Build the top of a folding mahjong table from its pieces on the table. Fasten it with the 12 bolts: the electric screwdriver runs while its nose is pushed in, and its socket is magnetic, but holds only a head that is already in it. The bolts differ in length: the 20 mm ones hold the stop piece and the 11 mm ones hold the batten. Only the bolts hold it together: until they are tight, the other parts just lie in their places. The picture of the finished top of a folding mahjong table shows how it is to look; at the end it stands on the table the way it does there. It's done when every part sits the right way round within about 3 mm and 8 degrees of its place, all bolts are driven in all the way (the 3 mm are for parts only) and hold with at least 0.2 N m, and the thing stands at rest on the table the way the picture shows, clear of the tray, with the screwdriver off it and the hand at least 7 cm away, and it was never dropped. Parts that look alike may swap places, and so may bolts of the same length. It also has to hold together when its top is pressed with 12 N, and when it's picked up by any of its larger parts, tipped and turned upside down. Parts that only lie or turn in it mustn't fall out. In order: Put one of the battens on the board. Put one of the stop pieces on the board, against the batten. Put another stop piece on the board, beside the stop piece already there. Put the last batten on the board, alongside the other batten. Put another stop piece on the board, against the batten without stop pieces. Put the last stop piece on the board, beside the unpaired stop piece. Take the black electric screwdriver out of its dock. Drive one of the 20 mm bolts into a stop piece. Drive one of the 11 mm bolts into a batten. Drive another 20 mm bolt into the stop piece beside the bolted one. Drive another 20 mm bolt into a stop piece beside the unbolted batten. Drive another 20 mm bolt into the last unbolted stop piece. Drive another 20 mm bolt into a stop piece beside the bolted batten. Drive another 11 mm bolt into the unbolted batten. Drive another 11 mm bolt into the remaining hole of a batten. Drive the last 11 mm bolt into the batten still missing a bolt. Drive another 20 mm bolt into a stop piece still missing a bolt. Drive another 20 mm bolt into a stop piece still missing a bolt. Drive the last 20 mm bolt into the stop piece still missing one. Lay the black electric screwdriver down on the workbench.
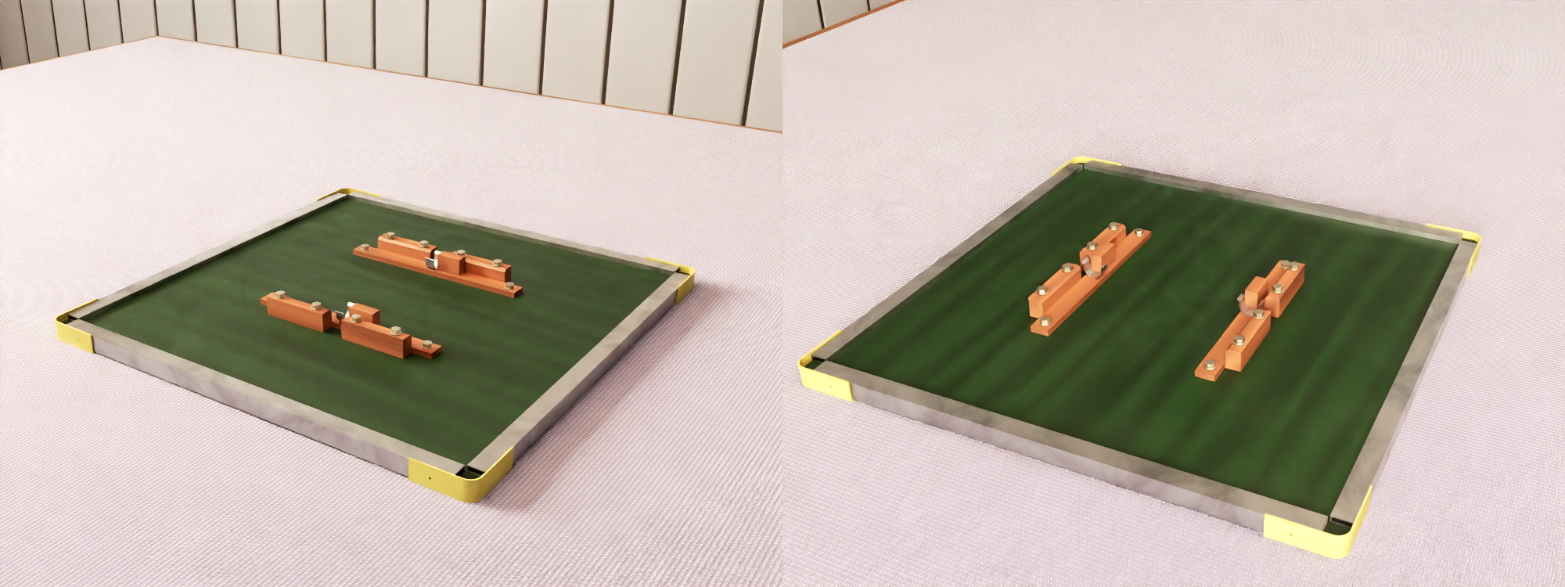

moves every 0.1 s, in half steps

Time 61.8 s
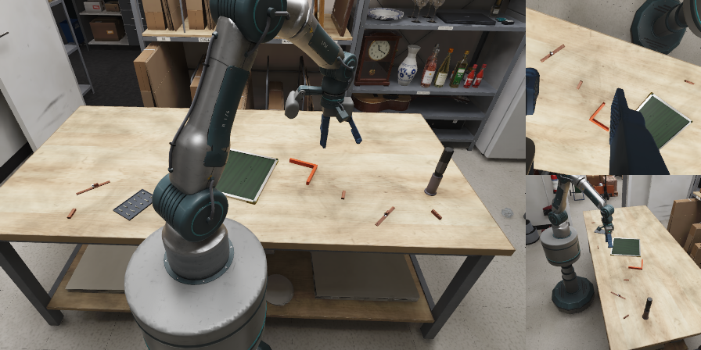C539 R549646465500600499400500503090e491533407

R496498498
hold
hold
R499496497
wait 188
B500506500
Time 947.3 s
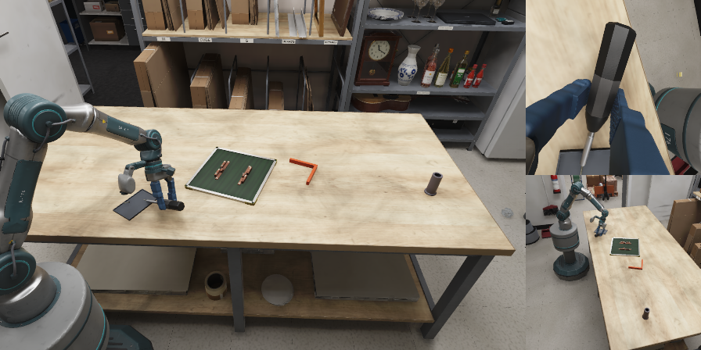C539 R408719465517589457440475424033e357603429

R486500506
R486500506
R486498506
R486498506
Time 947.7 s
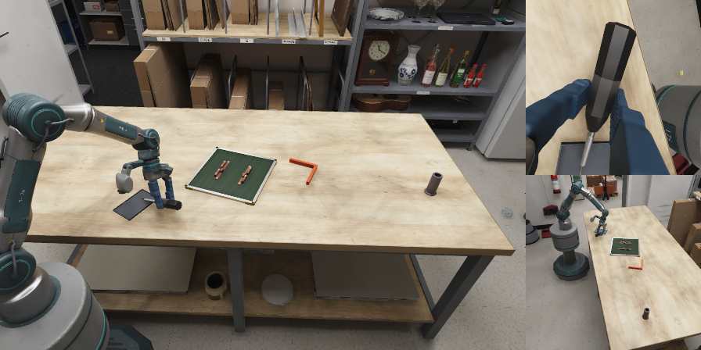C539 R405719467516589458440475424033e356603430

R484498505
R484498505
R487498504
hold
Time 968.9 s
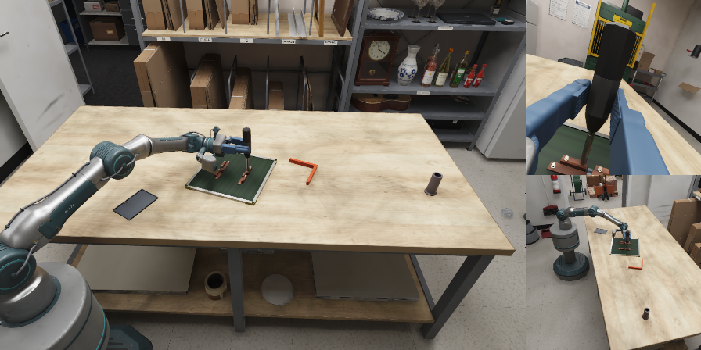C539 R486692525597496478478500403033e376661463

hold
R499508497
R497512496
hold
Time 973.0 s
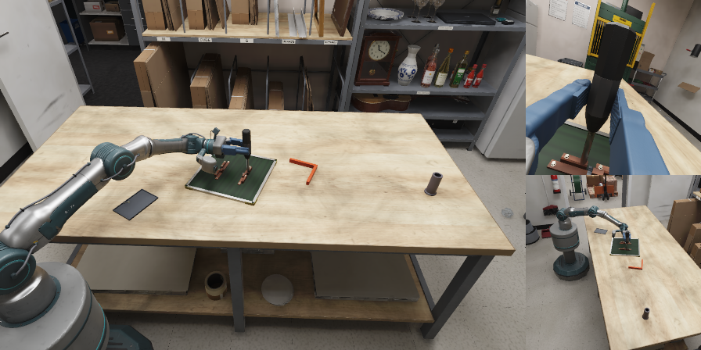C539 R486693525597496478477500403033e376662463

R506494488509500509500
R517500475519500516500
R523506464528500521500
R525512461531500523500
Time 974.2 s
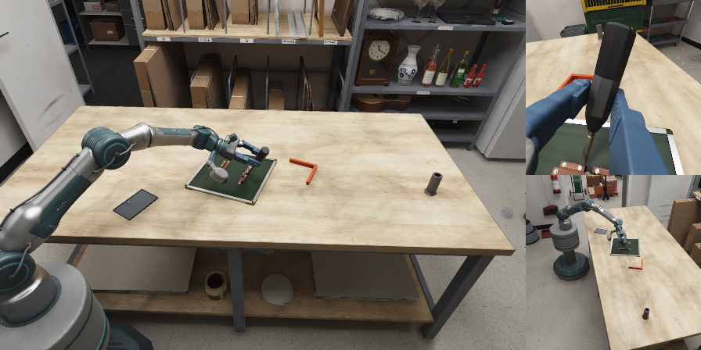C539 R498699509591540487472535411033e382639449

R510476480509500505500
R504484488504500502500
hold
hold
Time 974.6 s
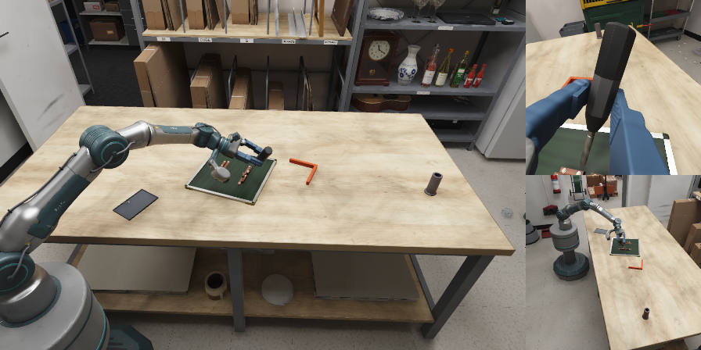C539 R500696507590543488471537412033e383636446

hold
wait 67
R493490496
R483482494498498499500
R466476492496496495500
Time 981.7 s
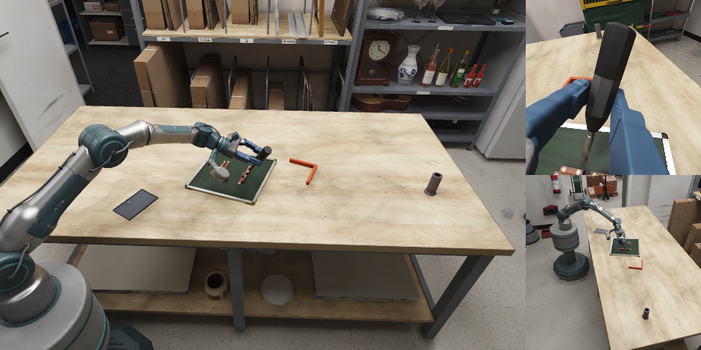C539 R498695507590542488471537412033e382634446

R444478491490492493500
R422482489487488491500
R405482487488486489500
R398484484488488489500
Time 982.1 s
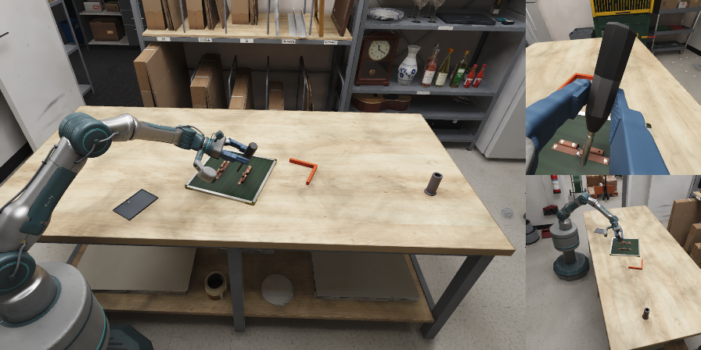C539 R484692505593535493482531407033e373622443

R395486482488490489500
R396490480488490492500
R396490478491490491500
R397492477491492491500
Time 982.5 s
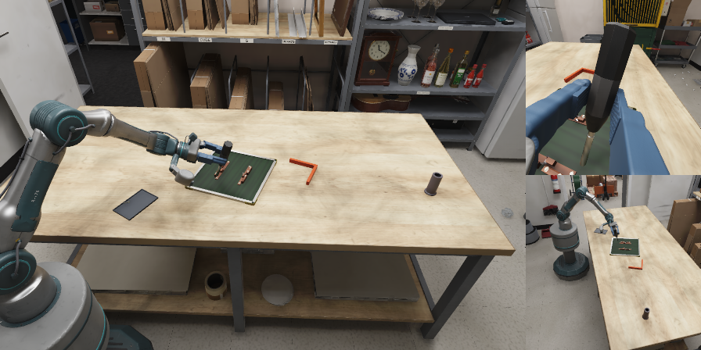C539 R462690502596528499492525403033e361612439

R397494477491492491500
R399494478493492492500
R400494476493492492500
R400496476493492492500
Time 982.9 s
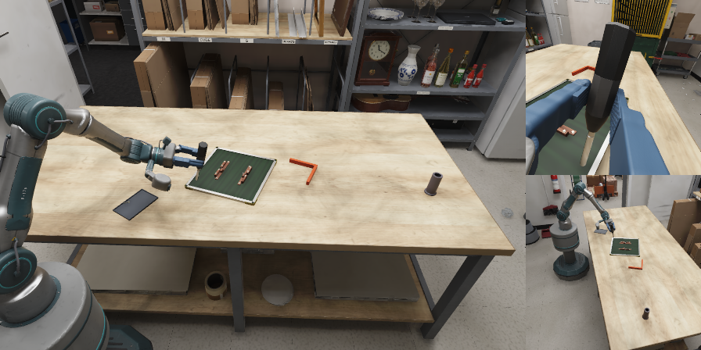C539 R441689497597522505500519402033e351605435

R399496478494492490500
R399494478494492490500
R396494476494492490500
R394496475494492490500
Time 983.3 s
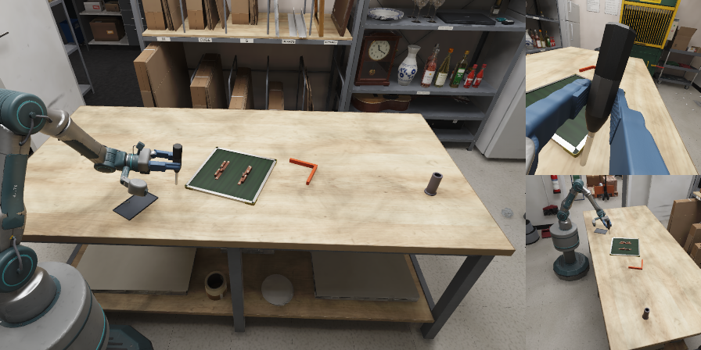C539 R422689493598516510508515401033e340601433

R393496477492490489500
R395496478493490487500
R397496477495488488500
R401498479494488486500
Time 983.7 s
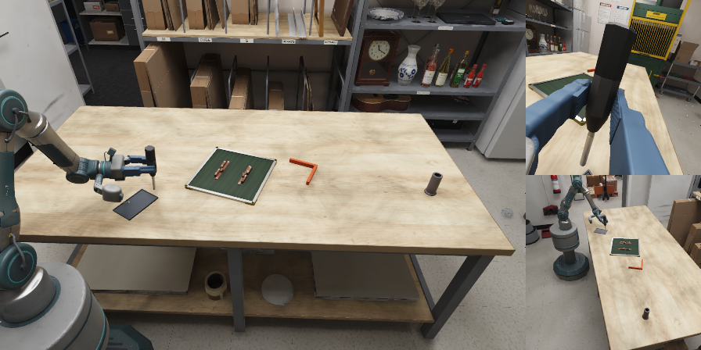C539 R397689488598509519518509402033e330599432

R404498480494486486500
R410500483494488486500
R421500482496488487500
R436502485497490489500
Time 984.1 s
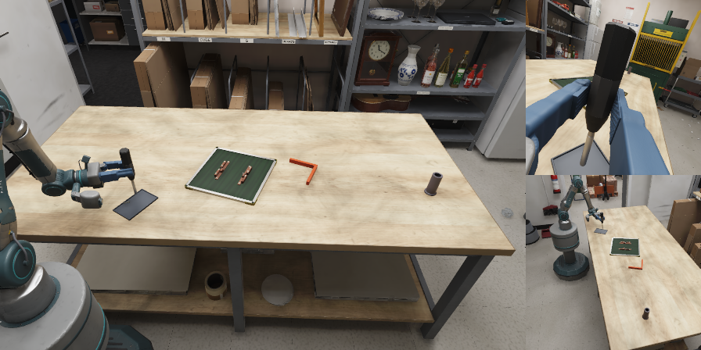C539 R378689485596500529529502404033e319600434

R452504484497494492500
R466508487
R481512493
R493508496500500500500
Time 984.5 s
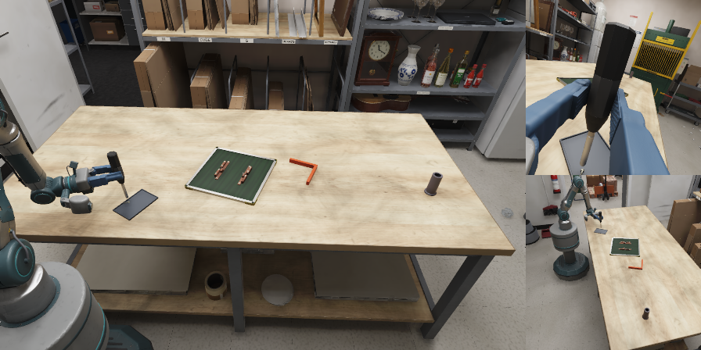C539 R370691482595497531531500405033e314602436

hold
hold
R501498498
hold
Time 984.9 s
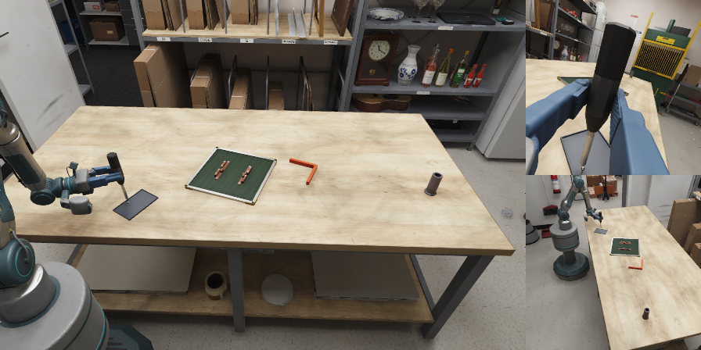C539 R370692482595497532532500405033e313603437

hold
hold
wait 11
R504502497
R508512497
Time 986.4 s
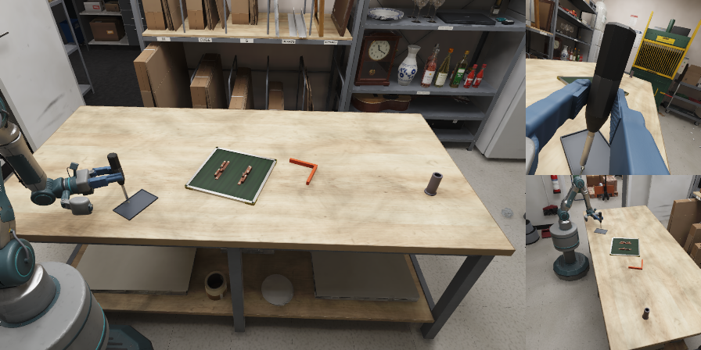C539 R371693482595497532532500405033e313603437

R508514497
R504510497
R500506496
R499504497
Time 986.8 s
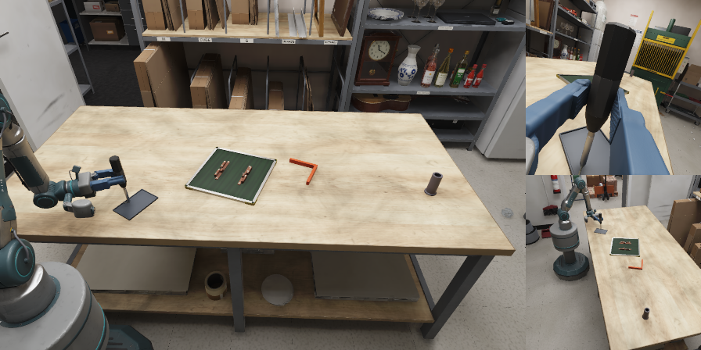C539 R371696482595497532532500405033e313605440

R501502498
R501500498
hold
hold
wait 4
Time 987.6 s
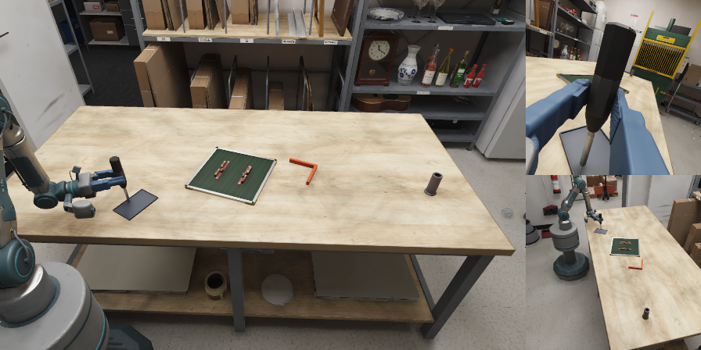C539 R371696482595497532532500405033e313606441

R500500496500508500500
R499500493500520500500
R500500491500526500500
R500500491500526500500
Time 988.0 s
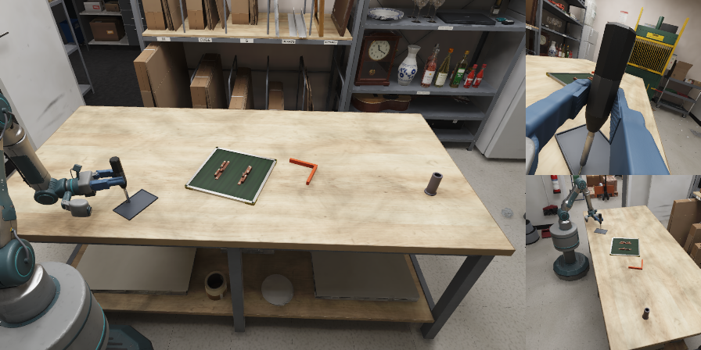C539 R371696481597497523523500403033e312607443

R502498492500524500500
R502498492500526500500
R502498492500526500500
R502498492500526500500
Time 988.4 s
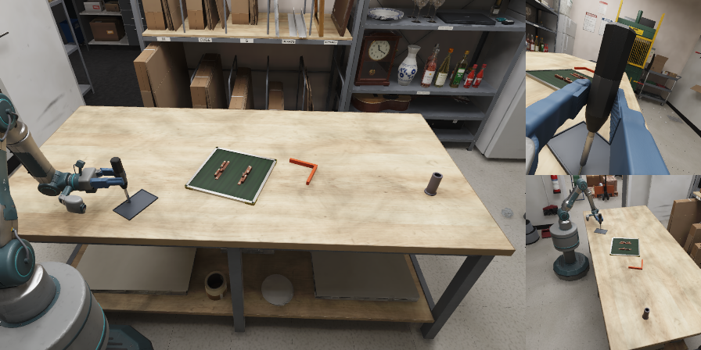C539 R371696480600497501501500400033e312609445

R502498492500526500500
R502498492501526498500
R501498494501524498500
R501498494500524500500
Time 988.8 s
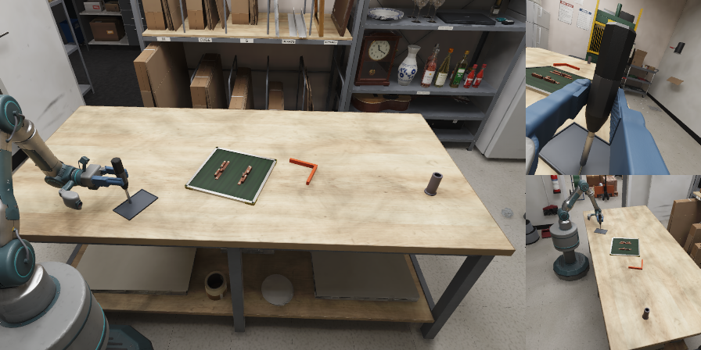C539 R371696479598497483483500402033e314612449

R499498493500526500500
R499498493500526500500
R501498494498526499500
R501498494498524499500
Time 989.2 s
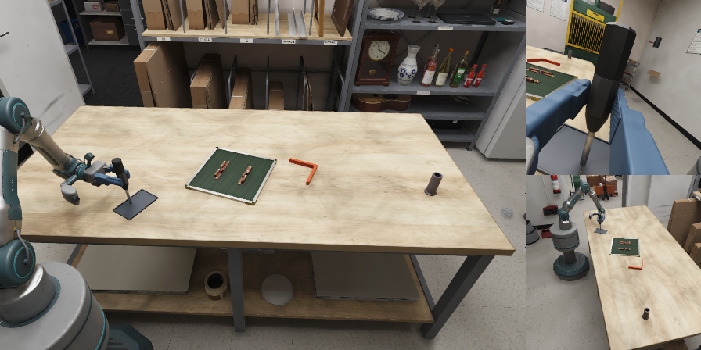C539 R371696478593497464464500407033e316616453

R498498495501524498500
R498498495501524498500
R500498496500518500500
hold
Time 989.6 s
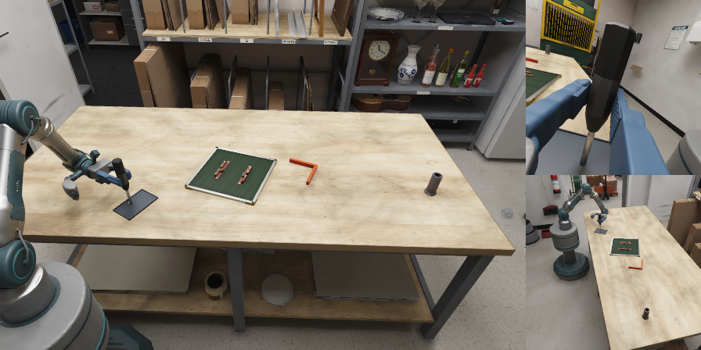C539 R371696477587497450450500413033e319619456

R502494496
R501492498
R500488500
R498484499501500498500
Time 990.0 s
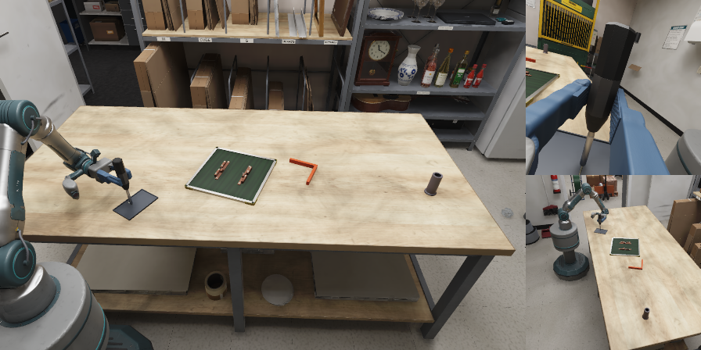C539 R371695477586497449449499414033e319619456

R499482497
R501482498
hold
R501494498
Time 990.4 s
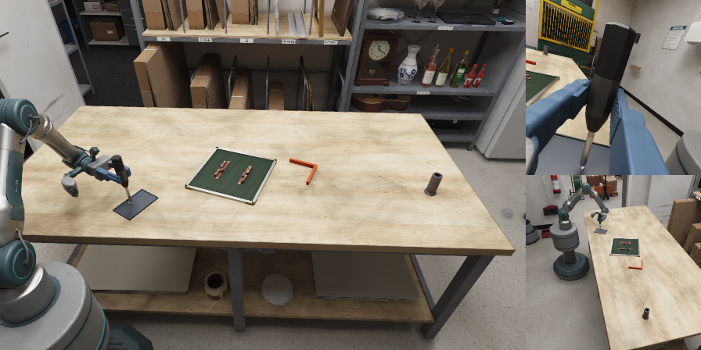C539 R371693477586497449449500414033e319617454

R501496498
hold
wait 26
R502496496
R507492495502500505500
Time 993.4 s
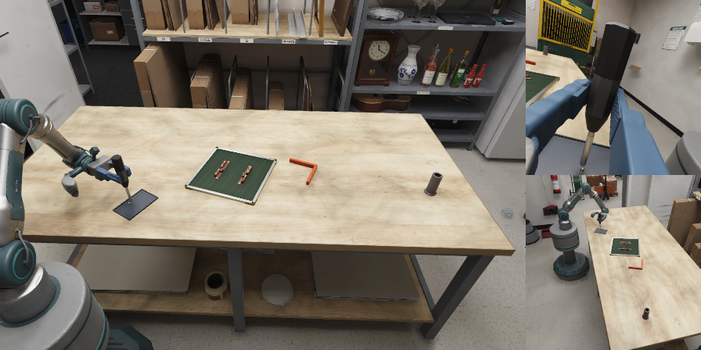C539 R371692477586497449449500414033e319617454

R516490490504502513500
R530492486510506525500
R542500479514508534500
R552508473518510543500
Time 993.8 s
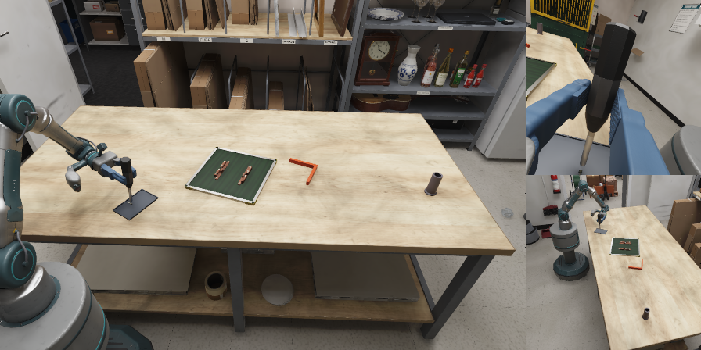C539 R379692473582518445445495416033e324610448

R558516467520510548500
R557522464523512552500
R551526461524514550500
R544530462524516550500
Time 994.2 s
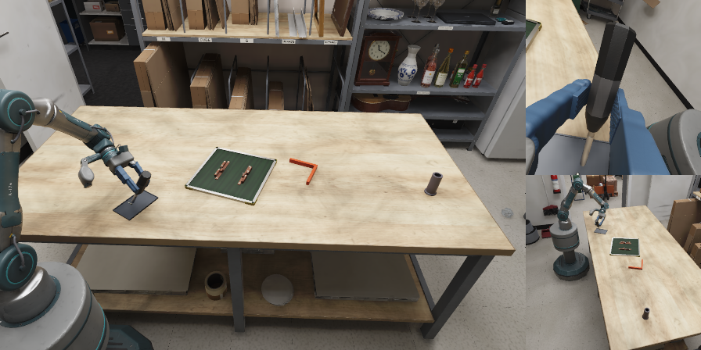C539 R390698466562554444441486421033e334600434

R537536463525518549500
R530538464524518546500
R524540465523518543500
R515538470521516538500
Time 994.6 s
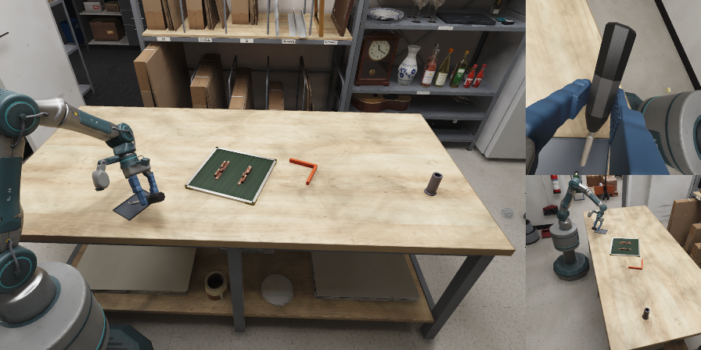C539 R397708458531580449437477426033e344597425

R509534478518514531500
R501528485513510522500
R497524492511508514500
R492516498505504507500
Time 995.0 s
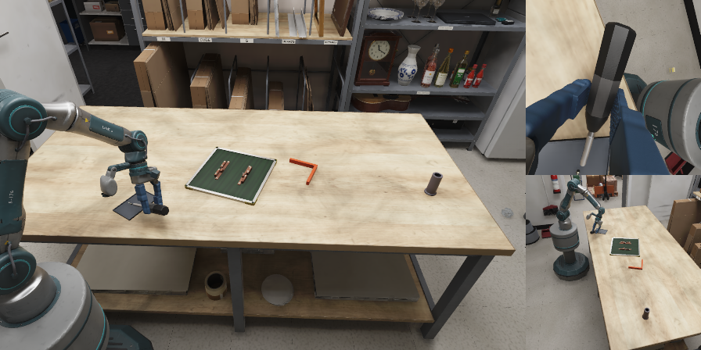C539 R397714456515588454436474428033e350597422

R492510503
R495504502
hold
hold
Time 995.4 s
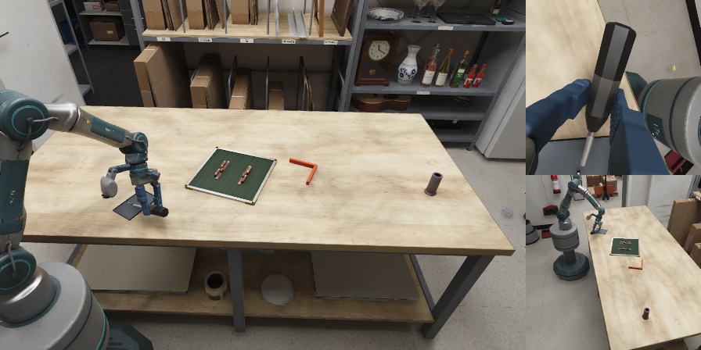C539 R397716456514588454436473428033e350598423

hold
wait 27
R495496502
R493498505
R489500508
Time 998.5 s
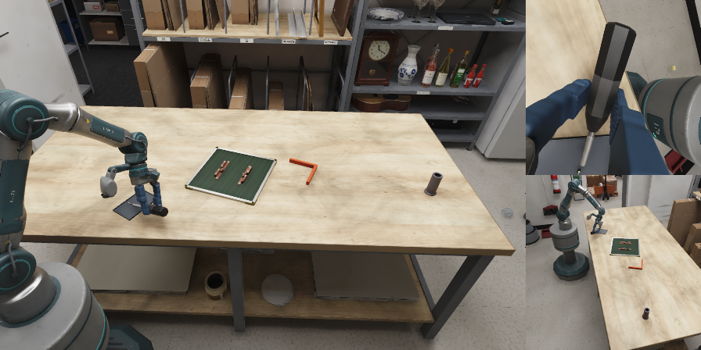C539 R396716457514588454436473428033e350598423

R489502508
R489500508
R490500506
R490500506
